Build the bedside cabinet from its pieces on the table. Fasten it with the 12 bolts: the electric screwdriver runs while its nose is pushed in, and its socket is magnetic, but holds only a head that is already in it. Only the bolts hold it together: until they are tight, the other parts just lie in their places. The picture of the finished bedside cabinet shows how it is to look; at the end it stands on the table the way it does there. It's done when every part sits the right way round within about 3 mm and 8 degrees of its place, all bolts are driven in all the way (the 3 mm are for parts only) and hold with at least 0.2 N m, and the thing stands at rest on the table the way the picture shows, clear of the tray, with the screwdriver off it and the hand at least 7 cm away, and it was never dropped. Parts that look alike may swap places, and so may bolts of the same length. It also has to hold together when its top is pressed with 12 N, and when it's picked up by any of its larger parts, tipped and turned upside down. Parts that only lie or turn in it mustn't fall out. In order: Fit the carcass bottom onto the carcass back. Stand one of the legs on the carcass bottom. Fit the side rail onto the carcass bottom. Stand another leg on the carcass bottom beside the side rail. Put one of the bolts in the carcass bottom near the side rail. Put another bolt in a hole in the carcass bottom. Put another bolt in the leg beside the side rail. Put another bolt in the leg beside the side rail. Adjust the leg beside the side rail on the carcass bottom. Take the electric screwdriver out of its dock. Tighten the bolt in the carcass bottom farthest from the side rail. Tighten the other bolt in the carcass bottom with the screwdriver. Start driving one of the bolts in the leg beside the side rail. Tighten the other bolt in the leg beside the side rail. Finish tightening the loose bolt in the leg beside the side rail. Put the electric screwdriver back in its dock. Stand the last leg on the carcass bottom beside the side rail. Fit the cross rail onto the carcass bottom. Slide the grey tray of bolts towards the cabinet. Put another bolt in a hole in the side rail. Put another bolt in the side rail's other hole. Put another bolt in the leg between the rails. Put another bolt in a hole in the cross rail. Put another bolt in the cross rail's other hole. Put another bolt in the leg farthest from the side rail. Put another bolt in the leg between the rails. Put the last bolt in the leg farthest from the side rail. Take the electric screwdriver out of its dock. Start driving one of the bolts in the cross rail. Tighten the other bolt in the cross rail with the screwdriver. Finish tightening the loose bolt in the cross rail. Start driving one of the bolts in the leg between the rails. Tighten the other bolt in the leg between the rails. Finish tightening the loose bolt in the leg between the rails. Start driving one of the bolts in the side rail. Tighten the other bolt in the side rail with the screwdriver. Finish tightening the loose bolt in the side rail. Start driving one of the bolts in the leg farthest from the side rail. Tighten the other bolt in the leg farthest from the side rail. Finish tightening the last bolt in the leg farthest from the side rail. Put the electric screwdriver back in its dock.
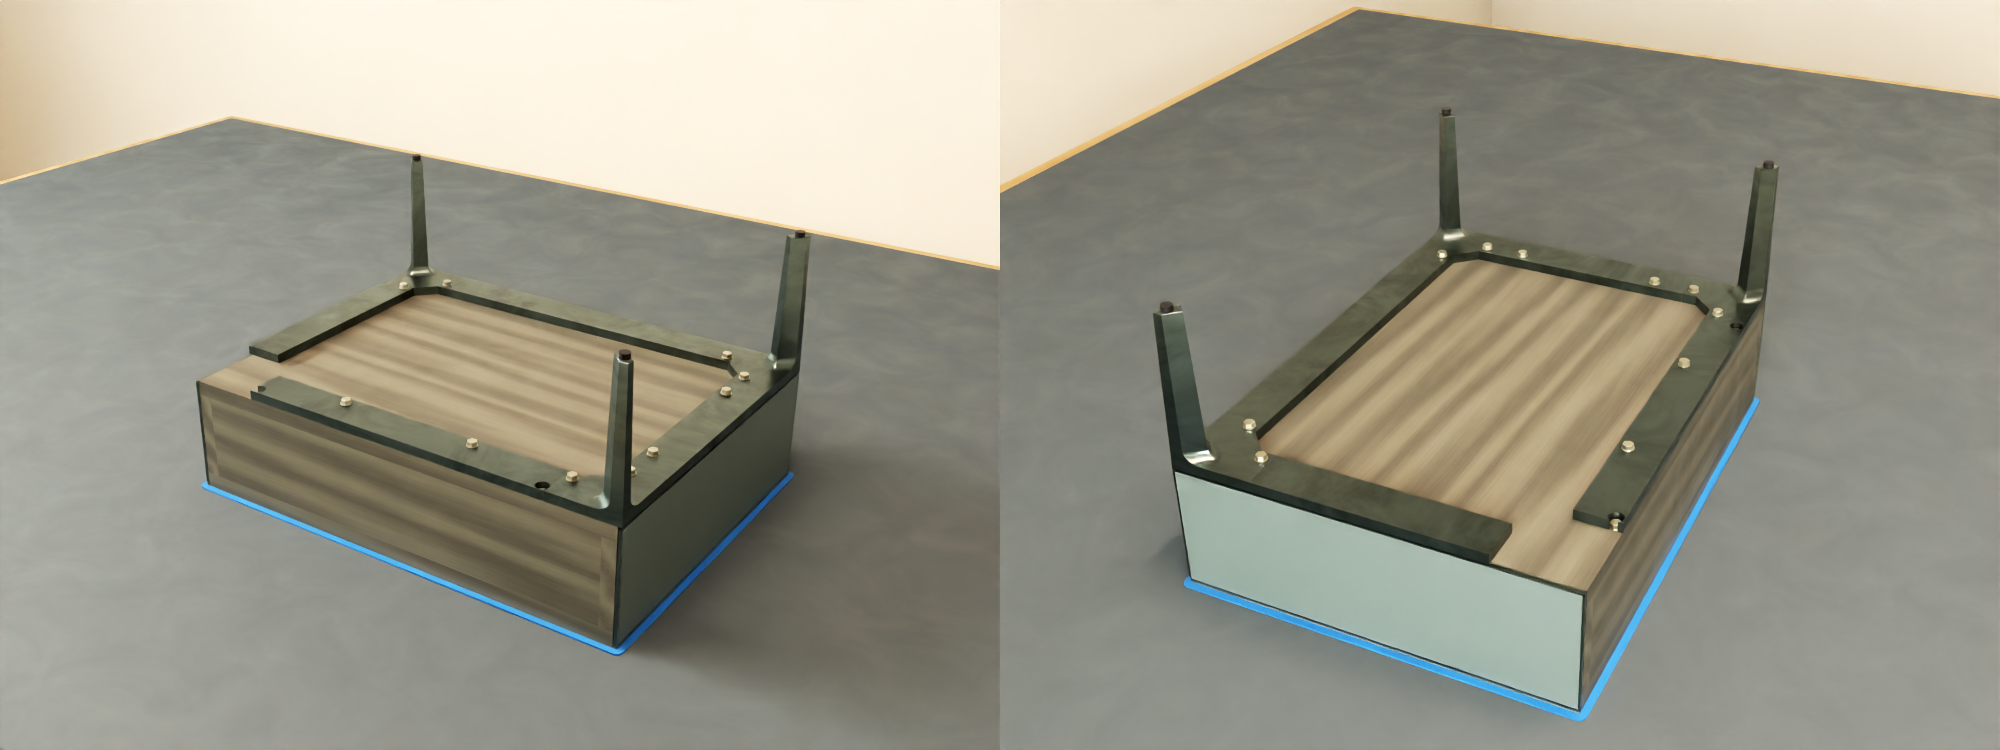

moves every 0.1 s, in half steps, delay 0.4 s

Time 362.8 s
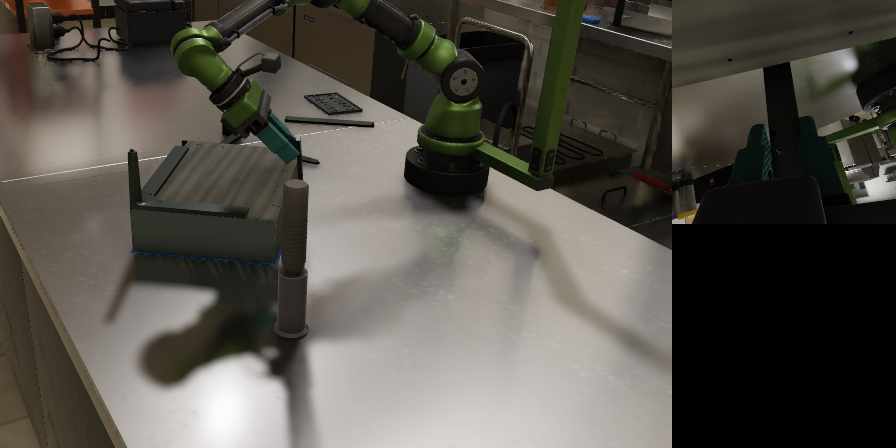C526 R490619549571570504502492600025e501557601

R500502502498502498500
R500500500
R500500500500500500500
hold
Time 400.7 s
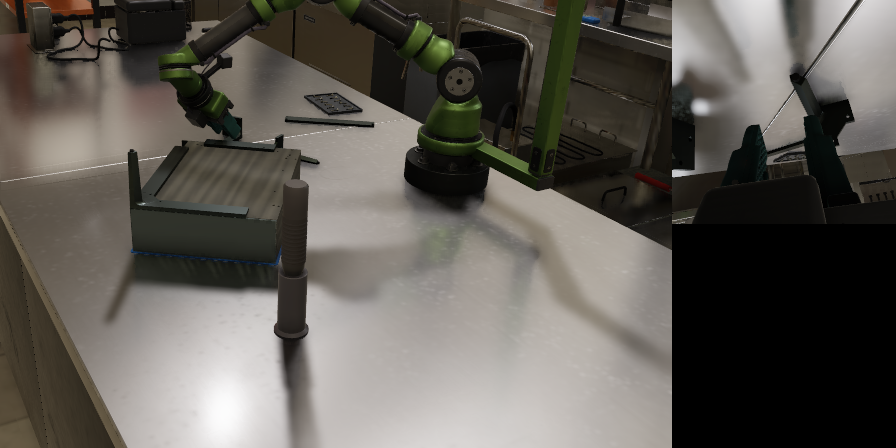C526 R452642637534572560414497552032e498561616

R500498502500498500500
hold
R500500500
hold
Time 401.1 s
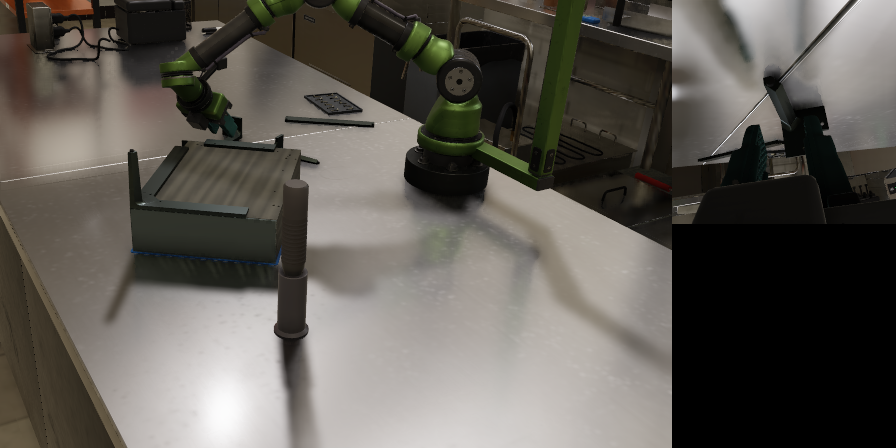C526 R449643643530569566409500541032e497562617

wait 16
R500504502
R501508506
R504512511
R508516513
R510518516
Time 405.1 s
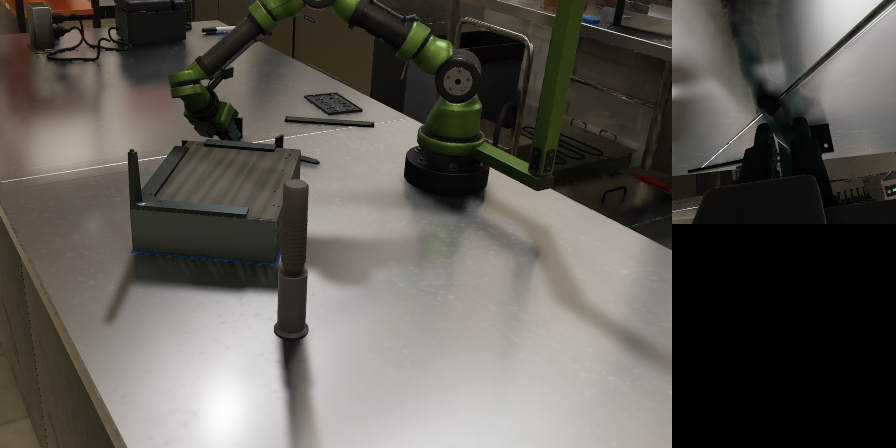C526 R451650649529569566409500540015e496564621

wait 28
R502494500
R502486500
R500478498500502502500
R499472496501504504500
R496468489503506509500
R494470485504512513500
R491476480505516517500
R490482476505520521500
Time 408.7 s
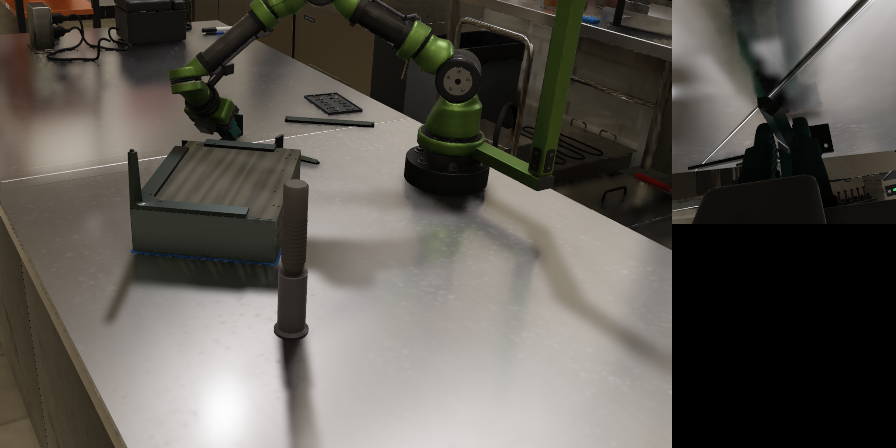C526 R452647649529570566409500541015e497562621

R488486472506524525500
R488488472506526525500
R488488472506524525500
R488486474506524525500
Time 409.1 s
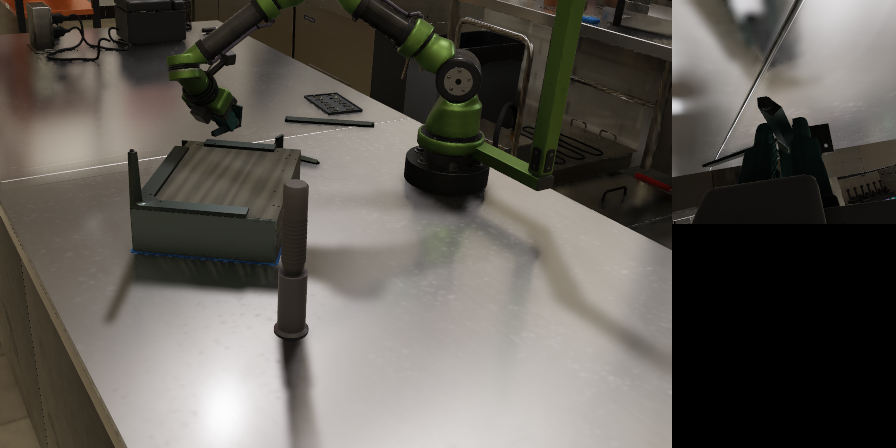C526 R451641645528571565413490548015e499558619

R488486474506526525500
R488488474506526525500
R488488474508524526500
R488488476508526526500e501498494
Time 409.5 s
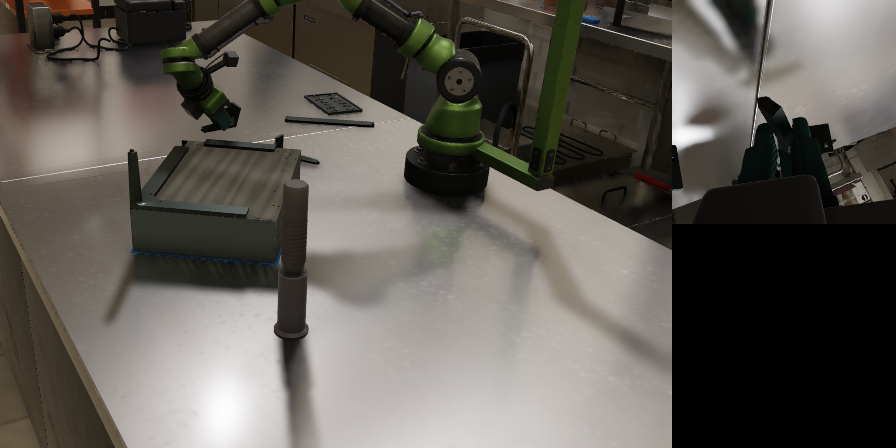C526 R448638639526573563426473562015e499558616

R489488478506526525500
R492488476504526523500
R490486474506524523500
R490486474506526525500
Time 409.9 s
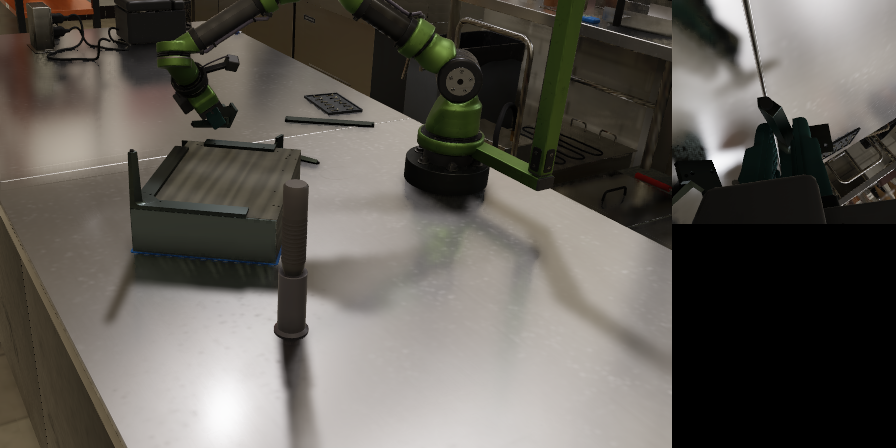C526 R446635634524575562446457572015e500557613

R492488476506526525500
R492488476506526523500
R492488476506524523500
R491488478506526523500
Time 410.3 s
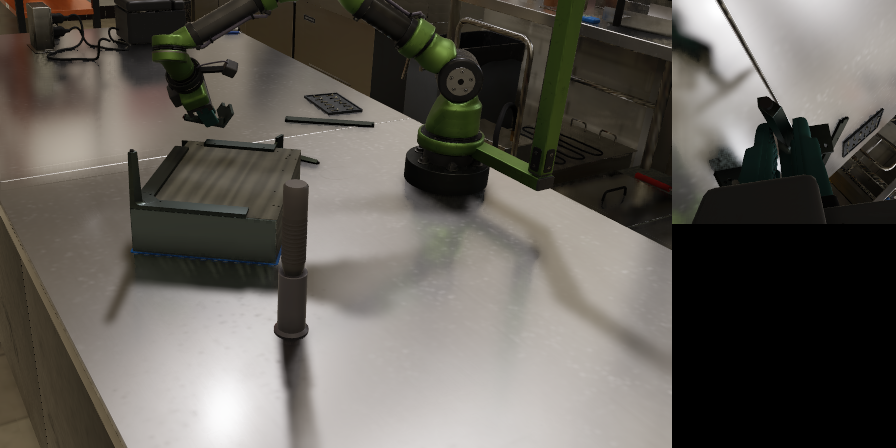C526 R443633628522576561469446578015e500557612

R491488478506526525500
R494490477506526523500
R494490477506526523500
R492488476506526523500
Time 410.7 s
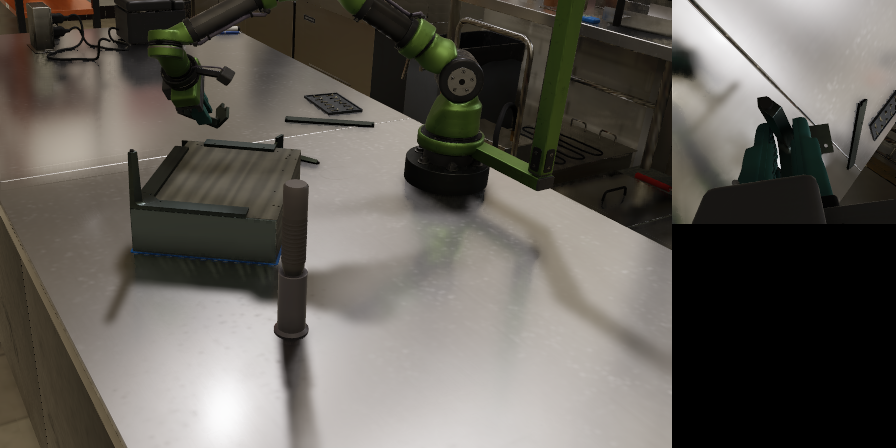C526 R442630623519577560496439579015e500556609

R491488478506526525500
R493490479506526525500
R493490479506526523500
R493490479506526523500e497504491
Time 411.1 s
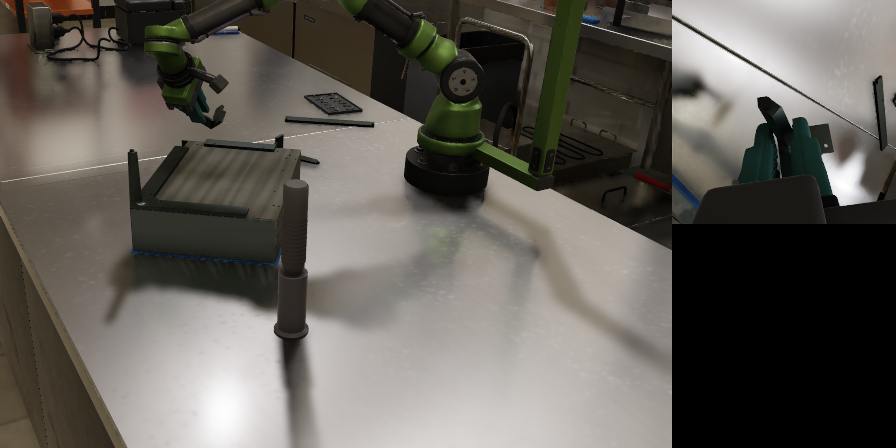C526 R440628618517578560522437575015e500556605

R493492479508526524500
R493492479508526526500
R496492477506526525500
R497490479506526525500
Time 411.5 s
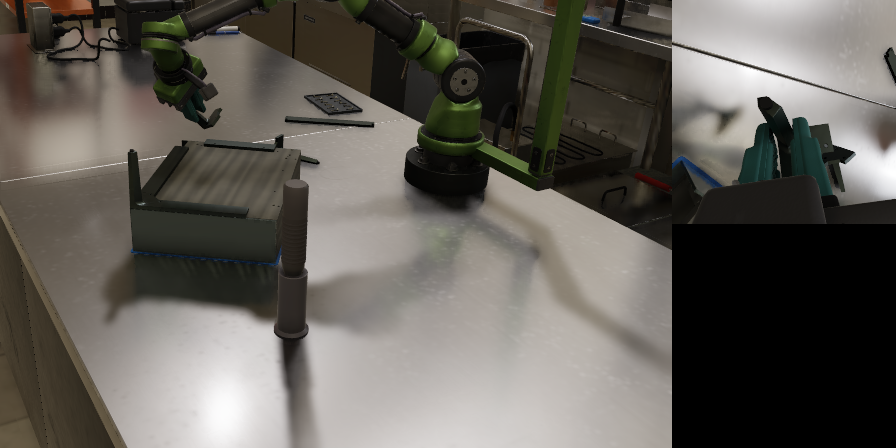C526 R439625614515578560548441565015e500557602

R495492481508526524500
R495492481508524524500
R495492479508524526500
R497492479508524526500
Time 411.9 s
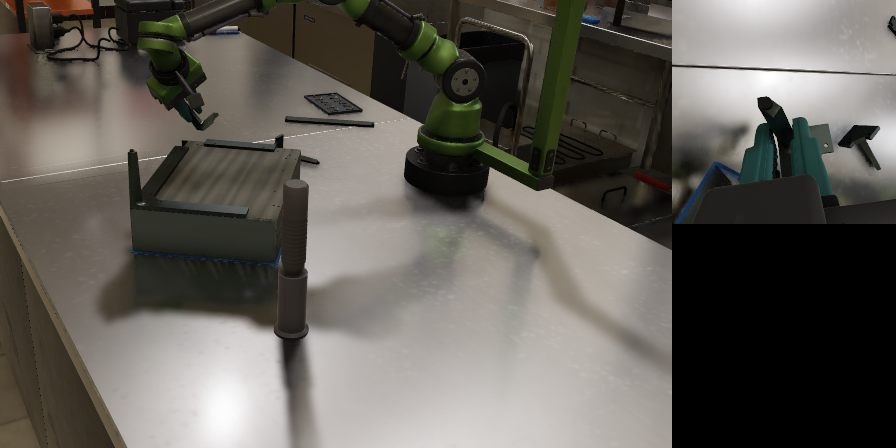C526 R437624609512578562569449551015e500557600

R498494477506524525500
R498496477506524525500
R500496478508524526500
R499496480508524524500
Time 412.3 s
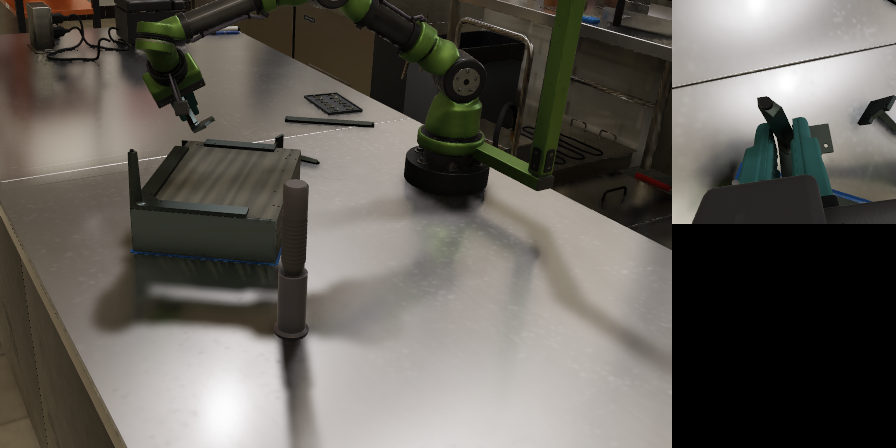C526 R436622604510576564586461533015e501558596

R499498480508524524500
R501500482508522524500
R501500484507518521500
R502500488506514515500
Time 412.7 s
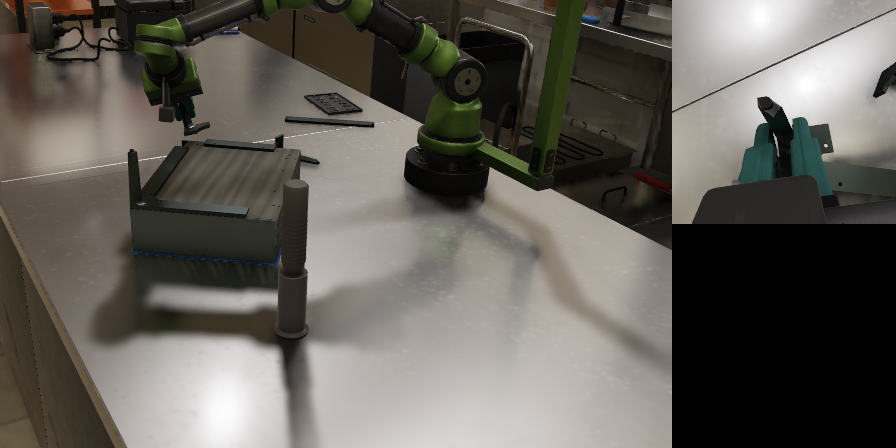C526 R436621600507574566596478515015e501559592

R501500492504510511500
R501500496503506507500
hold
hold
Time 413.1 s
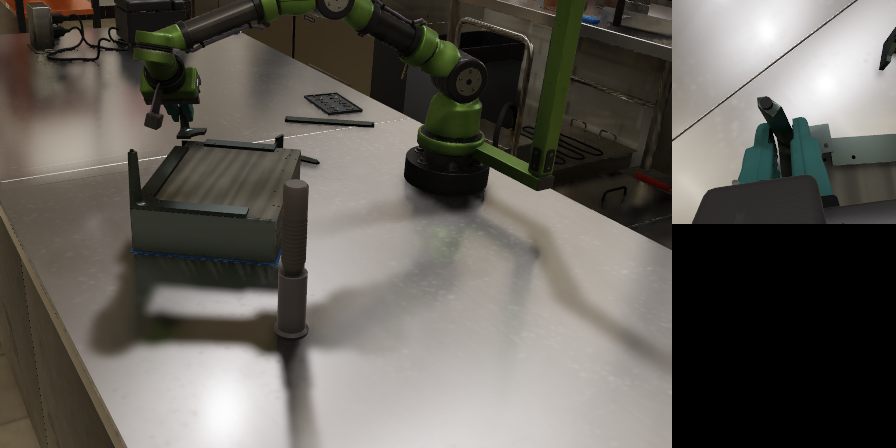C526 R436620596506572569600494498015e501561588

hold
hold
hold
hold
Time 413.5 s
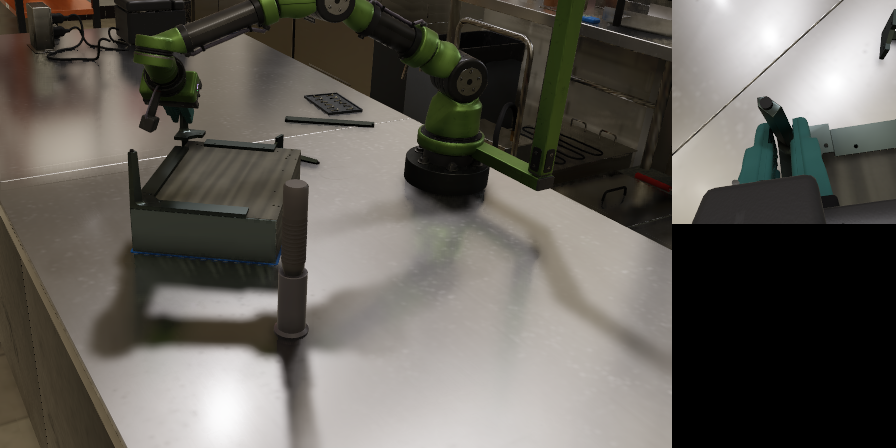C526 R436620595505571571600500493015e501562587

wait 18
R500502498
R500504498
R500510498500500498500
R500514500
R500510498500498498500
R500506498
R503504496
R502504498
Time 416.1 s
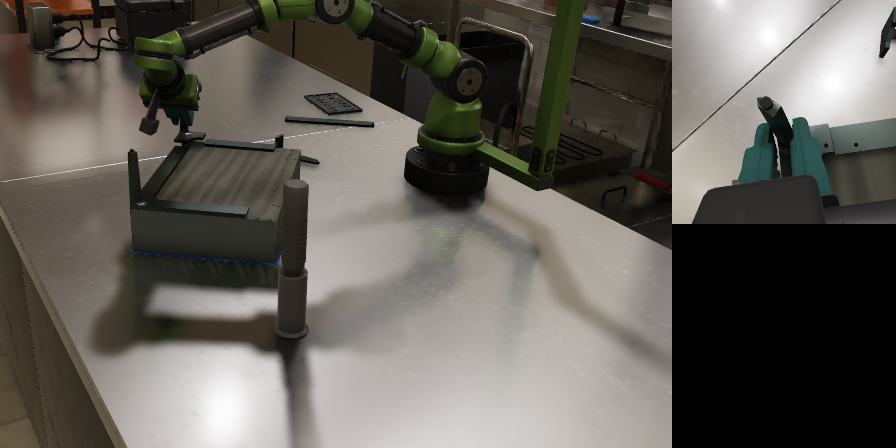C526 R436622594506571571600499493015e501562587

R500504498
R500506500
hold
R502502498
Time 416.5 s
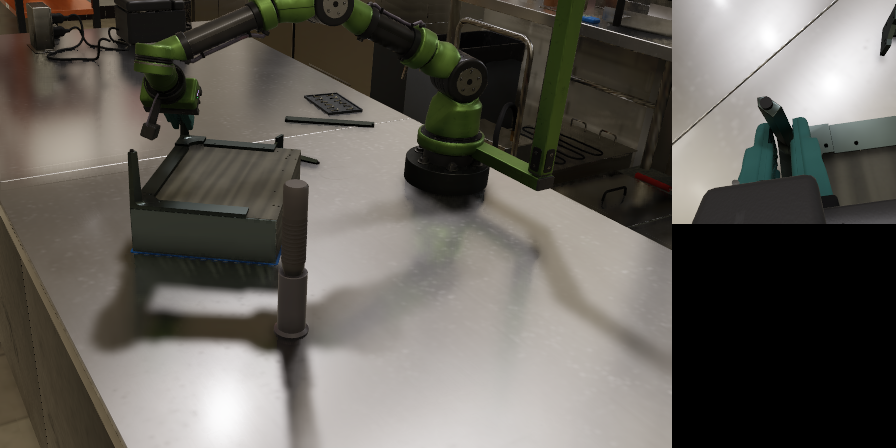C526 R437623594506570571600498494015e501563586

R500502500
hold
hold
hold
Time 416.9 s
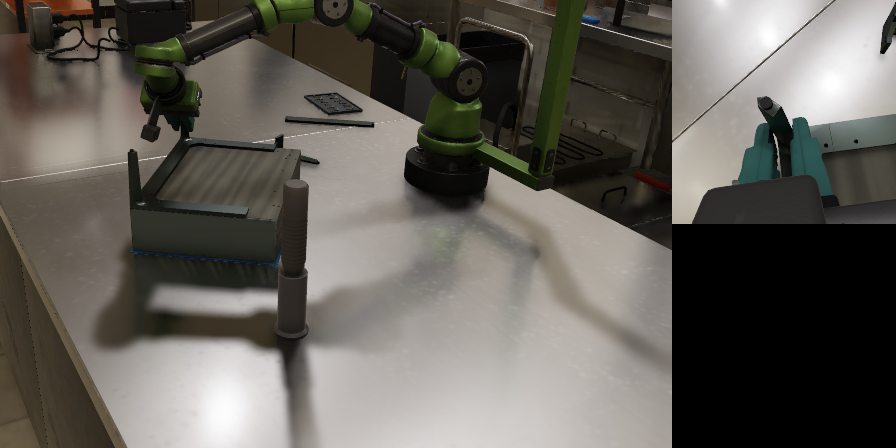C526 R437624594506571571600498494015e501563586

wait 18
R500500500500500500515
R500500500500500500509
hold
hold
hold
hold
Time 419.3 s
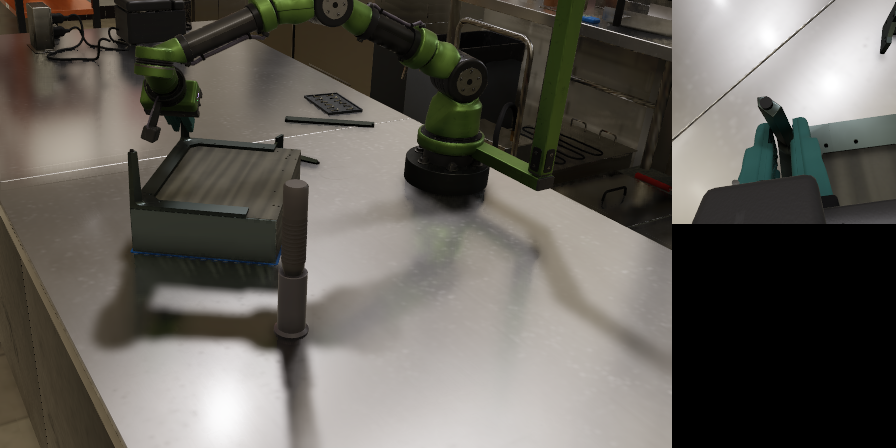C526 R437624594506570571600498494015e501563586

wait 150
R500500498
R499494494
R500488490
R499478482
R498464477
R495452479498498498500
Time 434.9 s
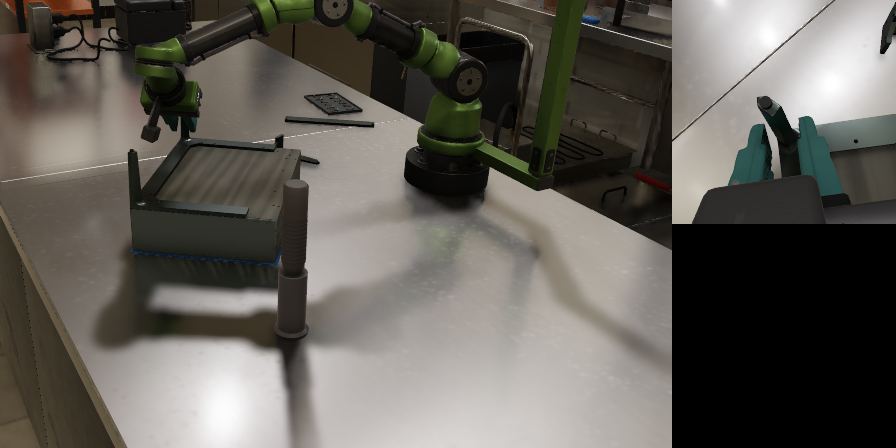C526 R437624594506570571600498494024e501563586

R494440487499494496500
R496428501501488494500e510482502
R497420518502482490500
R498420536502478486500
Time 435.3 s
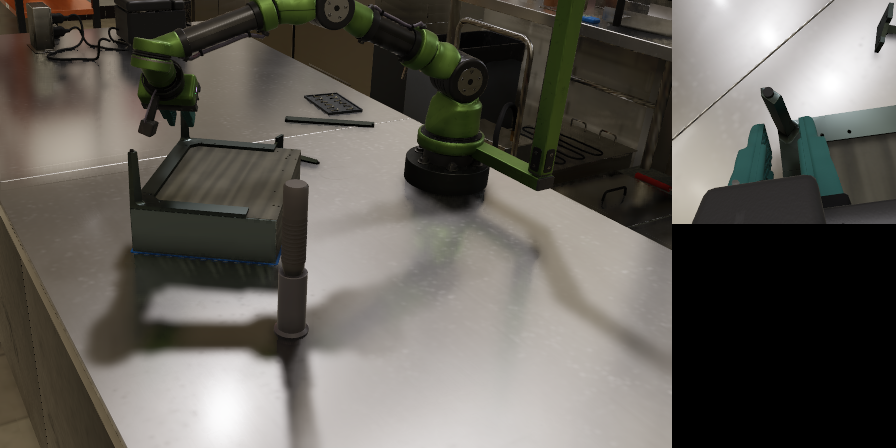C526 R437620590506570571600498494024e501564584

R500426549501476482500
R501436555502476476500
R503448557502476474500
R505460558502476474500
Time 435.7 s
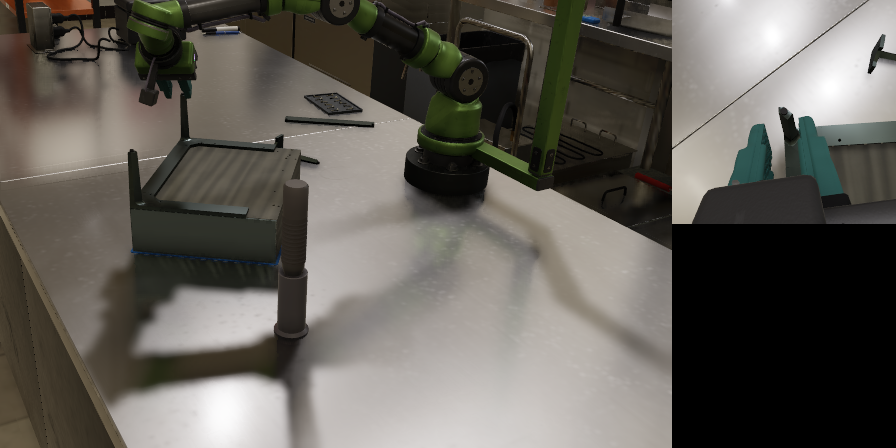C526 R436605590503570571600493502024e504561583

R504472561502478472486
R502482561502480472500
R502488561500480472500
R505494559501482470500
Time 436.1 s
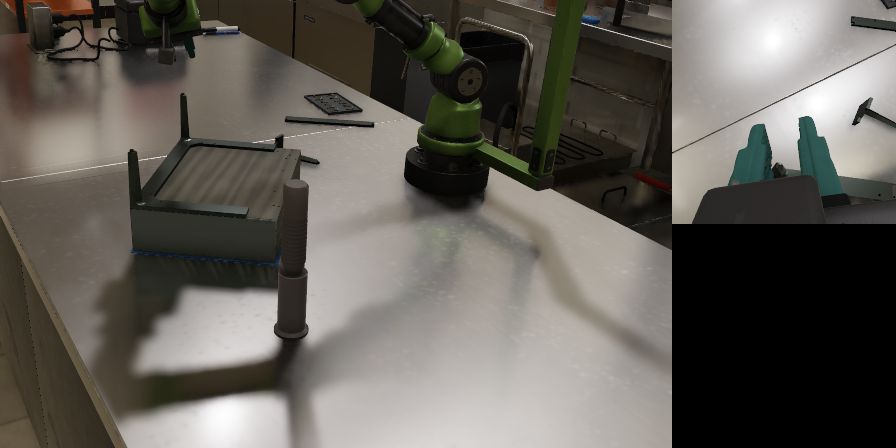C526 R436591601501569572595477520024e507552588

R505500559499482469500
R507508560499482467500
R509512560497482467500
R510516562497484469500
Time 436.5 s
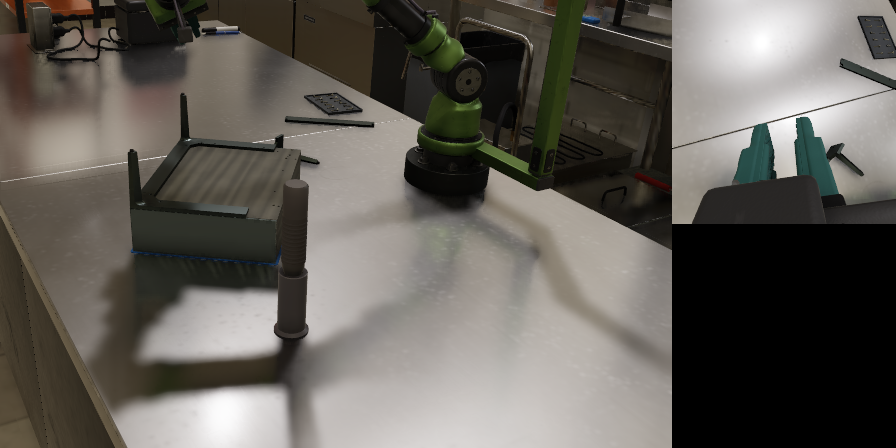C526 R436586614504568573584458534013e509548594

R512518563497484469500e496498536
R512522563495486469500
R512524563493486468500
R516530563493486467500
